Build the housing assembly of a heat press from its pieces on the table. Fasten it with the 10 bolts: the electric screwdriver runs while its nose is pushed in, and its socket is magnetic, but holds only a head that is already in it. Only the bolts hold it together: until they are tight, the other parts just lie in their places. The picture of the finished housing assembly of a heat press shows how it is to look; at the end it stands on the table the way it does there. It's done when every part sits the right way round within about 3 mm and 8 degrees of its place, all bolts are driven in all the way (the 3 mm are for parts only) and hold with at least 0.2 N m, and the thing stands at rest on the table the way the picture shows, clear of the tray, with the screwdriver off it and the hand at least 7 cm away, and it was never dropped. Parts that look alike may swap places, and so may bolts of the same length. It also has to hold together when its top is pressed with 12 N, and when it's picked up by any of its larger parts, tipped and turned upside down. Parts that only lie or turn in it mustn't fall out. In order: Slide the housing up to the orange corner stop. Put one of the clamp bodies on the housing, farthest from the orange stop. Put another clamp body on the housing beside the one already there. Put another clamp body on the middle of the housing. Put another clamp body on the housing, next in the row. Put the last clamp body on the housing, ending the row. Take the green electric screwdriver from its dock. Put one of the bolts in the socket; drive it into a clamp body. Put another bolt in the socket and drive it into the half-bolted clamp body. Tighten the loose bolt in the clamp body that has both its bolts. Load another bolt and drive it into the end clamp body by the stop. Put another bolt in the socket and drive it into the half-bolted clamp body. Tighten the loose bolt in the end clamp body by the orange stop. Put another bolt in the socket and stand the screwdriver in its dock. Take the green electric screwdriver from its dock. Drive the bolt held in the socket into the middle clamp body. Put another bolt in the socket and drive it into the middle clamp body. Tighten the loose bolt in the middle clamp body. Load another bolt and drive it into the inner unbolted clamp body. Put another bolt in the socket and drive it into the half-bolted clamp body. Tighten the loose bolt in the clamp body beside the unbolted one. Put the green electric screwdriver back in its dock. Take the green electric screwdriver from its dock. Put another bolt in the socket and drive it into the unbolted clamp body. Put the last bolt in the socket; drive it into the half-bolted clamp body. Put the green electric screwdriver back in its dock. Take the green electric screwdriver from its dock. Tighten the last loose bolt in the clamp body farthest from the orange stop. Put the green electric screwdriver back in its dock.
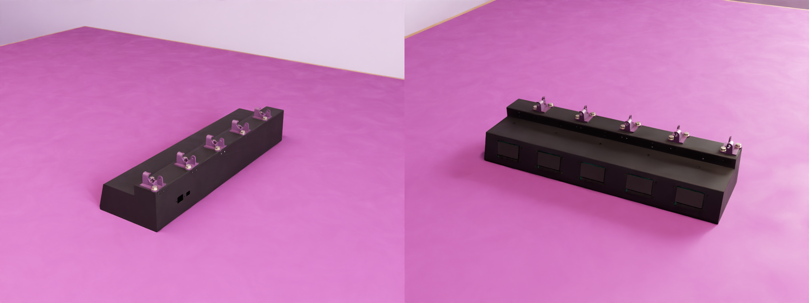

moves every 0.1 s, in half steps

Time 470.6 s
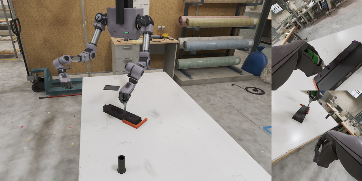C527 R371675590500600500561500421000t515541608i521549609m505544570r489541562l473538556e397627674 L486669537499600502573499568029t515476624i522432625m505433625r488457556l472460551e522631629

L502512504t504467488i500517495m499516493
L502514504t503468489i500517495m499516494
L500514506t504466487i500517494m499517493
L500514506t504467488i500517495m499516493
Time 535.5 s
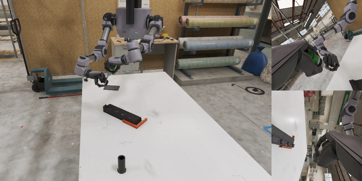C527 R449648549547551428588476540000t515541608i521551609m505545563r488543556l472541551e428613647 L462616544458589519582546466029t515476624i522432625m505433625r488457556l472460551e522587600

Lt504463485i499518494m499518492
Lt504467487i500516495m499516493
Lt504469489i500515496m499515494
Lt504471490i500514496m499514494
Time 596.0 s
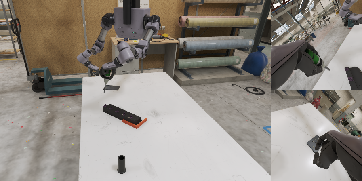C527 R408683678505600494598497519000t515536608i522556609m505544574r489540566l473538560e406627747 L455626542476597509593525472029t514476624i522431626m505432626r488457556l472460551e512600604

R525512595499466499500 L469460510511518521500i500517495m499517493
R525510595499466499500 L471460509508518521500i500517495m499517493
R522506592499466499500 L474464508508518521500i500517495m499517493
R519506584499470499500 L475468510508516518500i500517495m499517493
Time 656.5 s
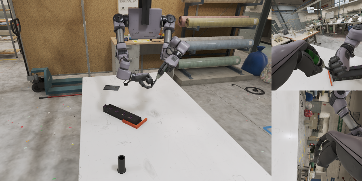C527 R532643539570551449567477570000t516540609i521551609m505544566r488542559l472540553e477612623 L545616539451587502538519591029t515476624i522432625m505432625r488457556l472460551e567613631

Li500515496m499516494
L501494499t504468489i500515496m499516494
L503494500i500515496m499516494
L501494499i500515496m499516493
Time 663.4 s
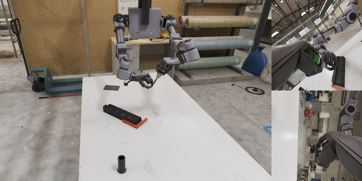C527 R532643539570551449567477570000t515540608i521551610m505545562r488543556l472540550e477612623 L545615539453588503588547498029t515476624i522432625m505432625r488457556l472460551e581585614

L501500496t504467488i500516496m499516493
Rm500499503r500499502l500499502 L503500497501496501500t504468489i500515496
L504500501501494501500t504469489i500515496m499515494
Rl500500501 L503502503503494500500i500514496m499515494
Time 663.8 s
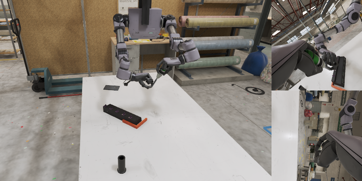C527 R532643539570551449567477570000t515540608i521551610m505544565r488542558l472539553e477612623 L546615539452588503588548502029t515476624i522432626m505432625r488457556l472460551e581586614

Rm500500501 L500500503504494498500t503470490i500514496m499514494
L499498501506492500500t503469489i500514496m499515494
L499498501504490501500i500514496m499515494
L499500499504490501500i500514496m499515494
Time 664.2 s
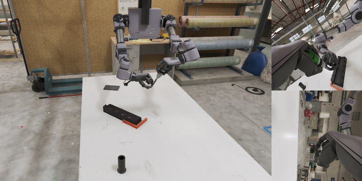C527 R532643539570551450567477570000t515540608i521551610m505544566r488542558l472539553e477612623 L545615540452588504588547509029t514476624i522432626m505432625r488457556l472460551e581591616

L499500499506488500500t504468489i500515496m499515494
L499500499508484500500i500515496m499515494
L497502500511480499500i500515496m499515494
L499502499511476499500t504469490i500514496m499515494
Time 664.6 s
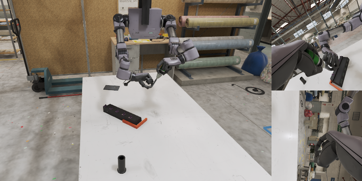C527 R532644539570551450567477570000t515540608i521551610m505544566r488542558l472539553e477612623 L545615539452588504586546522029t514476624i522432626m505432625r488457556l472460551e581596619

L499500499514472499500t504470490i500514496m499515494
L500500500517470499500i500514496m499515494
L500500500517468499500t503471490i500513496m499514494
L500500500516468501500t504469489i500514496m499515494
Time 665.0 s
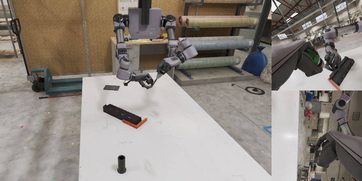C527 R532643539570551450567477570000t515540608i521551610m505544566r488542558l472539553e477612623 L545615539452588503579541546029t515476624i522432625m505433625r488457556l472460551e579604623

L500500500517468499500t504468489i500514496m499515494
L499500499517468499500t504466488i500515496m499516494
L499500499517468499500i500515495m499516493
L497500500517468499500i500515495m499516493
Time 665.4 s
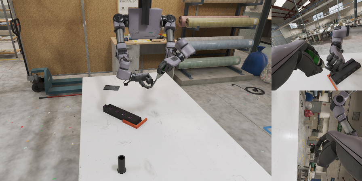C527 R532643539570551450567477570000t515540608i521551610m505544566r488542558l472539553e477612623 L545615539452587503565534568029t514476624i522432625m505432625r488457556l472460551e575610628

L499502499517468499500t504467488i500515495m499516493
L497502497517470499500i500515496m499516494
L499500499515470498500t505465486i500516495m499517493
Ri500496498 L499502499514474499500t505464486i500516495m499517493
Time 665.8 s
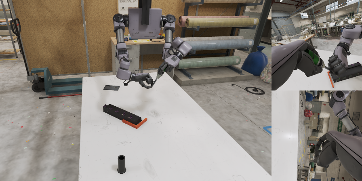C527 R532643539570551449567477570000t515540608i521551610m505544566r488542558l472539553e477612623 L545615539452587502547524585029t514476624i522432625m505432625r488457556l472460551e570612630

L499502499511478499500i500517495m499517493
L500500500507486498500i500517495
Lt505466487i500516495m499517493
Lt505467488i500516496m499517493
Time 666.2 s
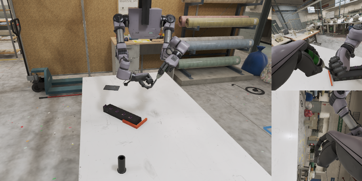C527 R532643539570551449567477570000t515540609i521551610m505544566r488542558l472539553e477612623 L545615539452588501537519591029t514476624i522432625m505432625r488457556l472460551e567613631

Lt505468489i500515496m499516494
Lt504469489i500514496m499515494
Li500514496m499515494
Lt503471490i500514496m499514494
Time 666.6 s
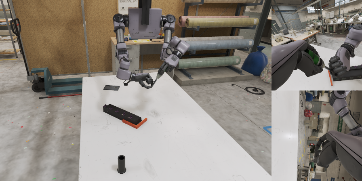C527 R532643539570551449567477570000t515540609i521551610m505544566r488542558l472539553e477612623 L545615539452588501537519591029t515476624i522432625m505432625r488457556l472460551e567613631

Li500513496m499514494
L499500499i500513496m499514494
L499498499t504471490i500513496m499514494
L500496500t504469489i500514496m499515494
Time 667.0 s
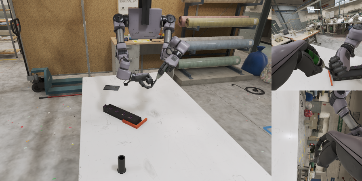C527 R532643539570551449567477570000t515540609i521551610m505544566r488542558l472539553e477612623 L545615539452588502537519591029t514476624i522432625m505432625r488457556l472460551e567613631

Lt505465487i500517495m499518493
L503496500t505463486i500518495
Li500518495
L500496500t505465487i500517495m499518493
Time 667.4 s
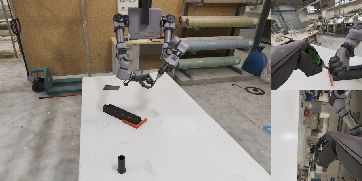C527 R532643539570551449567477570000t515540608i521551610m505544566r488542558l472539553e477612623 L546615539452588502537519591029t514476624i522432625m505432625r488457556l472460551e567613631

Lt505467488i500516495m499517493
Lt504469489i500515496m499516494
Lt504470490i500514496m499515494
Lt504472490i500514496m499515494
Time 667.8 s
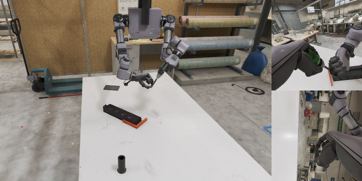C527 R532643539570551449567477570000t515540608i521551610m505544566r488542558l472539553e477612623 L545615539452588502537519591029t515476624i522432626m505432625r488457556l472460551e567613631

Lt504472491i500513496m499514494
Li500513497m499514495
L500498497t503471490i500514496m499515494
L497500497t503470490i500514496m499515494
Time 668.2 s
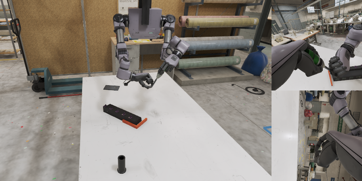C527 R532643539570551449567477570000t515540608i521551610m505544566r488542558l472539553e477612623 L545615539452588502537519591029t515476624i522432626m505432625r488457556l472460551e567613631

L497500497i500515496m499515494
L500500497t504467488i500517495m499517493
L504500498500502500500t504466487i500517495m499517493
L504502501499504501500i500517495m499517493
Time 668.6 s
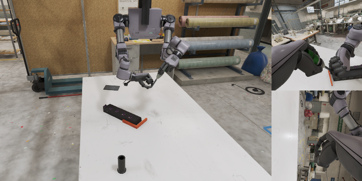C527 R532643539570551449567477570000t515540608i521551610m505544566r488542558l472539553e477612623 L545615539452588502538519590029t515476624i522432626m505432625r488457556l472460551e567613631

L503500503497504500500i500517495m499517493
L499498504497504500500i500517495m499517493
L496496502497506500500i500517495m499517493
L494498500497506500500t504467488i500516495m499517493
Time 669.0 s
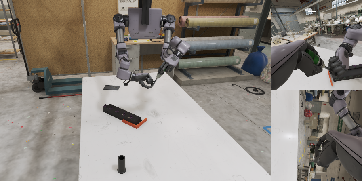C527 R532643539570551449567477570000t515540608i521551610m505544566r488542558l472539553e477612623 L545615539452588502542521588029t515476624i522432626m505432625r488457556l472460551e568613631

L496498499497508500500t504468488i500516495m499516493
L497500497497508500500t504469489i500515496m499516494
L500500497494510500500i500515496m499516494
L499500499493512502500t504466487i500516495m499517493
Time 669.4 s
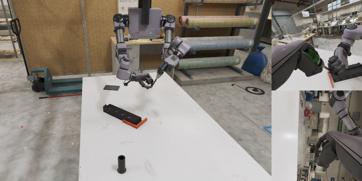C527 R532643539570551449567477570000t515540608i521551610m505544566r488542558l472539553e477612623 L545615539452588502548524585029t515476624i522432626m505432625r488457556l472460551e569612630

L500502500492514500500t504467488i500516495m499517493
Ri500496497 L500502500492518500500i500516495m499517493
Rt501506497m500500499 L499502501489522501500i500516495m499517493
Rt500506497m500501498r500501499l500500499 L499500501486526501500t504468488i500515495m499516493
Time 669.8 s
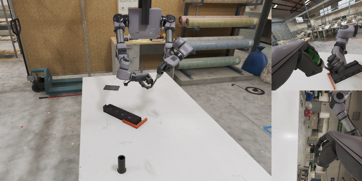C527 R532644539570551449567477570000t516540609i521551610m505544566r488542558l472539553e477612623 L545615539452588502559531575029t515476624i522432625m505432625r488457556l472460551e572611629

L500500500485530502500t504468489i500515496m499516494
L501500499483532501500t504467488i500516495m499516493
Ri500495497m500500499r500500499l500501499 L501502499483532501500t505464486i500517495m499518493
L499502499483532501500t504465487i500517495m499517493
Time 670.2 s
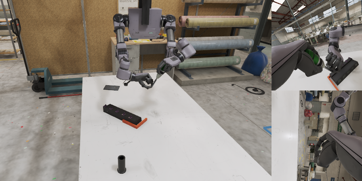C527 R532644539570551449568477570000t515540609i521551610m505545564r488543557l472540552e477612623 L545616539452588503574539554029t515476624i522432625m505432625r488457556l472460551e577607626

L499502499483532501500t504466487i500516495m499517493
L501500499483532501500t504467488i500516495m499517493
L501500499483532501500i500516495m499516493
L499502499483534501500t504466487i500516495m499517493
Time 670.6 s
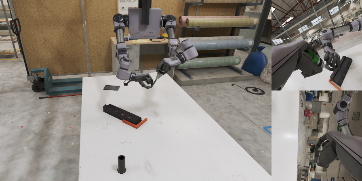C527 R532644539570551449568477570000t515540609i521551610m505545564r488542557l472540552e477612623 L545616539452588503585545529029t515476624i522432625m505432625r488457556l472460551e580600621

L499500499483532501500i500516495m499517493
Rm500500499r500500499 L500500500485530502500t504465487i500517495m499517493
Ri500495496l500500499 L500500500486528501500t505464486i500517495m499518493
L500500500487524499500i500517495m499518493
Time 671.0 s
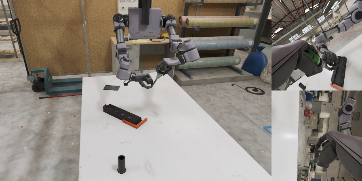C527 R532644539570551449568477570000t515540608i521551610m505545563r488542556l472540551e477612623 L545616539452588504588547504029t515476624i522432625m505432625r488457556l472460551e581589615

L497500500492516500500t504465487i500517495m499517493
Lt504466487i500516495m499517493
Lt504467488i500516496
Li500516495m499516493
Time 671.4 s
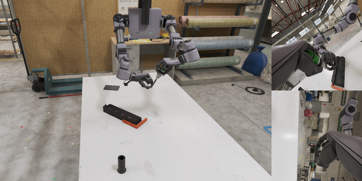C527 R532644539570551449567477570000t515540608i521551610m505545563r488542556l472540551e477612623 L545616539452588504588548499029t515476624i522432625m505432625r488457556l472460551e581584613

Rr500501500 L499500499500500500500i500516495m499516493
Lt503468488i500516495m499516493
Lt503465487i500516495m499517493
Ri500496497 Lt503465486i500517495m499517493
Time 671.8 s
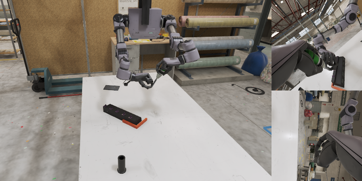C527 R532643539570551449567477570000t515540608i521551610m505545563r488543556l472540551e477612623 L545615539452588504588548498029t515476624i522432625m505432625r488457556l472460551e581584613

Rt500505498 Lt504464486i500517495m499517493
Rt500504498i500497498m500500501r500499501l500500501 Lt504466487i500516495m499517493
Ri500498498m500500502r500499502l500499502 Li500517495m499517493
R501500499t500503499m500499503r500499503 Li500516495m499516493
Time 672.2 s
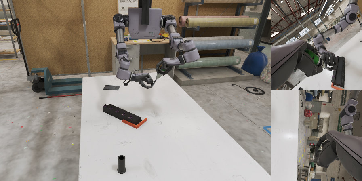C527 R532643539570551449567477570000t515540608i521551610m505545564r488542557l472540552e477612623 L545615539452588504588548498029t515476624i522432625m505432625r488457556l472460551e581584613

R499502499t499503499m500499503r500499503l500499502 Lt504467488i500516496m499516494
R497506500i500498499m500499503l500499502 Li500515496m499516494
R494508500r500499502 Li500515496m499516494
R494512500t500502499m500500502l500499502 Lt503469489i500515496m499516494
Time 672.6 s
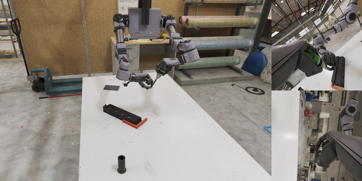C527 R532645539570550449567477570000t514541608i521551610m505543568r488541560l473539554e476612623 L545616539452588504588548499029t515476624i522432626m505432626r488457556l472460551e581584613

R492518500 Lt503470490i500515496m499515494
R489524501r500500501 Lt503471490i500514496m499515494
R486528501t501501500m500500501 Lt503472491i500514496m499514494
R484530499m500500501r500500501 Li500514496m499514494
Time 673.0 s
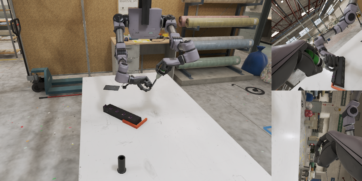C527 R529650539570551450567477570000t515541608i521550609m505544569r489541561l473538555e475612623 L545616539452588504588548499029t515476624i522432626m505432626r488457556l472460551e581584613

R484528499l500500501 Li500513496m499514494
R484524499 Li500513497m499514495
R490520499 Lt503471490i500513496m499514494
R494514500 Lt503470489i500514496m499514494
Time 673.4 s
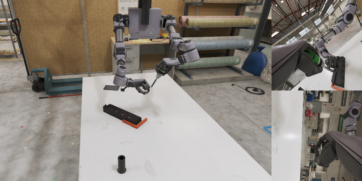C527 R526655539570551449567477570000t515541608i521550609m505544569r489541562l473538556e473610621 L545616539452588504588548499029t515476624i522432625m505432625r488457556l472460551e581584613

R497506500 Lt503469489i500515496m499515494
Lt504465487i500516495m499517493
Rm500500501 Lt504464486i500517495m499517493
R501500499 Lt504465487i500517495m499517493
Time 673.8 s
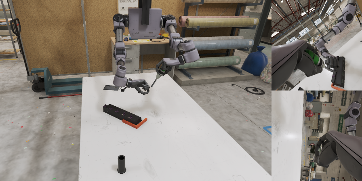C527 R526655539570551449567477570000t515541608i521550609m505544570r489541562l473538556e473610621 L545616539452588504588548499029t514476624i522432625m505432625r488457556l472460551e581584613

Li500516495m499517493
Lt505466487i500516495m499517493
Lt504468489i500515496m499516494
Lt504469489i500514496m499515494
Lt504470490i500514496m499514494
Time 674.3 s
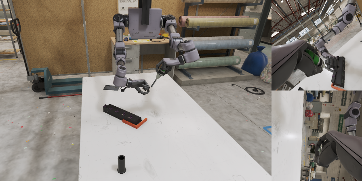C527 R526656539570551449567477570000t515541608i521550609m505544570r489541562l473538556e473610621 L545616539452588504588548499029t514476624i522432625m505432625r488457556l472460551e581584613

Li500514496m499514494
Lt504471490i500513496m499514494
Li500513496m499514494
Li500513496m499514495
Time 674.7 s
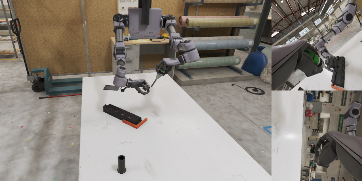C527 R526656539570551449567477570000t515541608i521550609m505544570r489541562l473538556e473610621 L545616539452588504588548499029t515476624i522432625m505432625r488457556l472460551e581584613

Lt504468489i500514496m499515494
Lt504465487i500516495m499516493
Li500516495m499516493
Lt504466488i500515496m499516494
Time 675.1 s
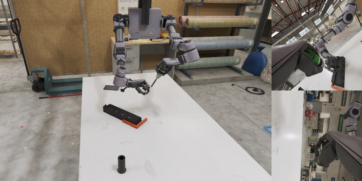C527 R526656539570551449567477570000t515541608i521550609m505544570r489541562l473538556e473610621 L545616539452588504588548499029t515476624i522432625m505432625r488457556l472460551e581584613

Lt504467488i500515496m499515494
Lt504468489i500515496m499515494
Lt503469489i500515496m499515494
Li500514496m499515494
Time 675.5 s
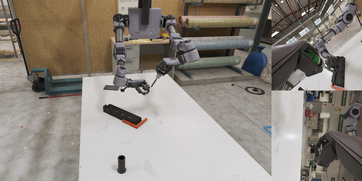C527 R526656539570551449567477570000t515541608i521550609m505544570r489541562l473538556e473610621 L545616539452588504588548499029t515476624i522432625m505432625r488457556l472460551e581584613

Lt503470490i500514496m499514495
Li500514496m499514495
Li500513496m499514495
Lt504471490i500513496m499514494
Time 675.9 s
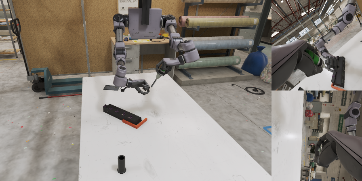C527 R526656539570551449567477570000t515541608i521550609m505544570r489541562l473538556e473610621 L545616539452588504588548499029t515476624i522432625m505432626r488457556l472460551e581584613

Li500513496m499514494
Li500513496m499514494
Lt504467488i500516496m499516494
Lt504464486i500517495m499517493
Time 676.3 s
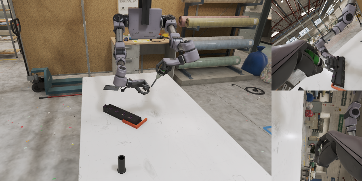C527 R526656539570551449567477570000t515541608i521550609m505544570r489541562l473538556e473610621 L545616539452588504588548499029t515476624i522432625m505433625r488457556l472460551e581584613

R494502500504504501500 L504502501500498497500t504463486i500517495m499517493
R489504503506506503500 L509506505501496496500t504464486i500517495m499517493
R479508508512512505500 L518514510503492494500t503466487i500516495m499516493
R474510508517518508500 L525518514501490493500t503468488i500515495
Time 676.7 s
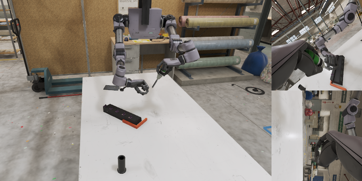C527 R524657540566555449571475565000t515541608i521550609m505544570r489541562l473538556e472614624 L547618540455589503589545502029t515476624i522432625m505432625r488457556l472460551e581589615

R467512510520520507500 L532524518502488491500t503469489i500515496m499515494
R461510511523524507500 L535526521504486490500t504470489i500514496m499514494
R459510509525524509500 L534528519504484490500t504470490i500514496m499514494
R461512508523524510500 L534530519504484490500i500514496m499514494
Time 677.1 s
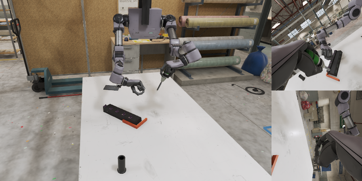C527 R515659542553568449583470548000t515541608i521550609m505544570r489541562l473538556e469621632 L554624545461592500592538512029t515476624i522432625m505432625r488457556l472460551e584602622

R459512506522524509500 L535530518504486490500i500514496m499514495
R456512507523524510500 L536528517505486488500t503470490i500514496m499514495
R458514508523524510500 L533526517504486487500i500514496m499514495
R461516508525524509500 L533528517502484489500i500514496m499514494
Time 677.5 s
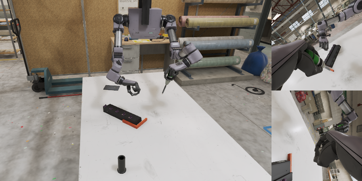C527 R505663544539580454592470526000t515541608i521550609m505544570r489541562l473538556e466625637 L562630549469595499592530524029t515476624i522432625m505432626r488457556l472460551e586610628

R461518511525524509500 L535528518504484490500t503471490i500514496m499514494
R459518509523524510500 L536528519505486488500i500513496m499514494
R461518511523524510500 L532526521502486489500i500513496m499514494
R459516509523524510500 L531528522502486489500t504468489i500515496m499516494
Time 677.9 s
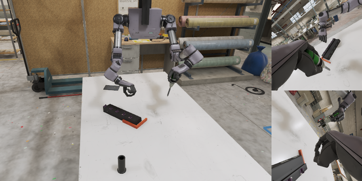C527 R496667547526589463596474504000t515541608i521550609m505544570r489541562l473538556e464628640 L570637553477597499591522535029t515476624i522432625m505432625r488457556l472460551e589616635

R459514509523524510500 L531530522504486490500t504466487i500516495m499517493
R459514509523524510500 L532528518505486488500i500517495m499517493
R459514509523524510500 L533528517504484487500t504467488i500516495m499516493
R458516511523524510500 L533528517502484489500t504468488i500516495m499516493
